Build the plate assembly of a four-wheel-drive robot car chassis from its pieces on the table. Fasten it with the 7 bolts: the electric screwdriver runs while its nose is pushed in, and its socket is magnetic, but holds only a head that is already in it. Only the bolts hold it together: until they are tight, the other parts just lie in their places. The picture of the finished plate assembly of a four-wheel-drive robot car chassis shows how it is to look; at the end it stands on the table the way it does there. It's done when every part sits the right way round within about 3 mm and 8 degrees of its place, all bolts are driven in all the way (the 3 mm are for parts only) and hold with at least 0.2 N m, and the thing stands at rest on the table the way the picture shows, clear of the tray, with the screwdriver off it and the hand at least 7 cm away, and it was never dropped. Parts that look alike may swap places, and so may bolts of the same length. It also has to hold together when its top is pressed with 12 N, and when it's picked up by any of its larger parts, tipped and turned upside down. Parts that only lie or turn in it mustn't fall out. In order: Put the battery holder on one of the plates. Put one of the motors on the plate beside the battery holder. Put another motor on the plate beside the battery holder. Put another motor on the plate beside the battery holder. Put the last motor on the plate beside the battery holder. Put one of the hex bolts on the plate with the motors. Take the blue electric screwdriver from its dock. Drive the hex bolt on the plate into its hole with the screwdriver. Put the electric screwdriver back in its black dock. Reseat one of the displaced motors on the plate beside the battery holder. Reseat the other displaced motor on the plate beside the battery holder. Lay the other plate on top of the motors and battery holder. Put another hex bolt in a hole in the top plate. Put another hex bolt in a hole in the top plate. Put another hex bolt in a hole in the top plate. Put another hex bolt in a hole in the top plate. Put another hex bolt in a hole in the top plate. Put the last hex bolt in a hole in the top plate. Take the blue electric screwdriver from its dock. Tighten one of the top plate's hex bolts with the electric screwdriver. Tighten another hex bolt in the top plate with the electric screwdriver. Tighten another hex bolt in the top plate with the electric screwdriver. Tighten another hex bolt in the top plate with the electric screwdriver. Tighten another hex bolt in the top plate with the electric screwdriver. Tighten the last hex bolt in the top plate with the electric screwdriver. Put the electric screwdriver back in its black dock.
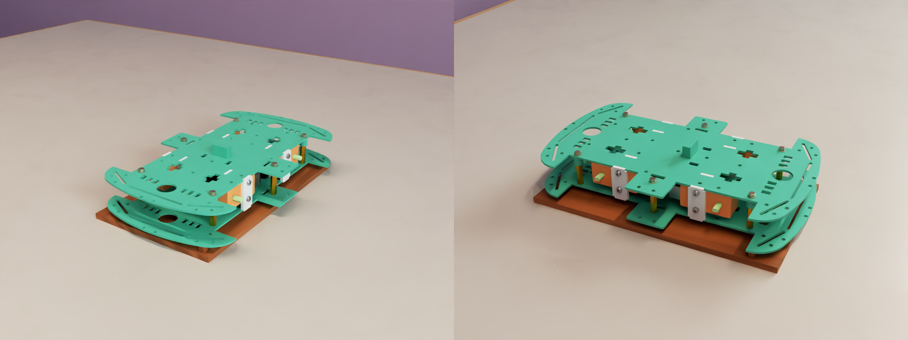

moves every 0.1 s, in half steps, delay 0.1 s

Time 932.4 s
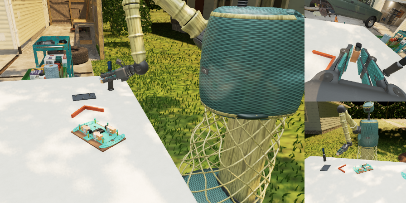C524 R432607575410537525527500596025e473467581

R496498499498510496500e510486477
R494498500500512494500e510484474
R494500500498512493500e513484471
R493498499498514493500e514484470
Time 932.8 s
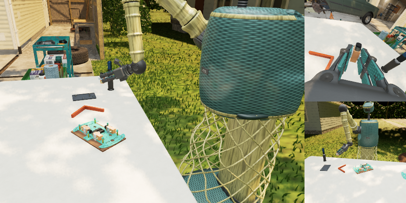C524 R431607575414541531534500594025e476464576

R496498499498516493500e514484470
R496500499497516492500e516484468
R494500497495516493500e517484467
R496500496495518493500e517484467
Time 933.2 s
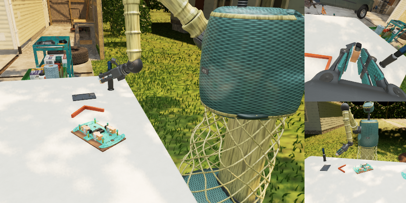C524 R429607575420545539544500590025e478462571

R496498496495518490500e518484468
R496498496495520490500e518482468
R496498496495520490500e520486469
R496500496494520492500e520488469
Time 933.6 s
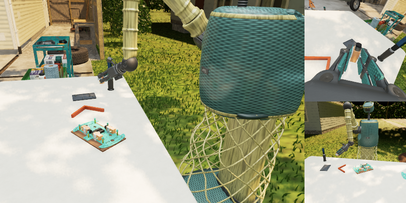C524 R428607575430552549557499582025e482458562

R497500494492522490500e518488471
R498498493492522490500e516488471
R498498493492522490500e514490472
R498498493491522492500e513494477
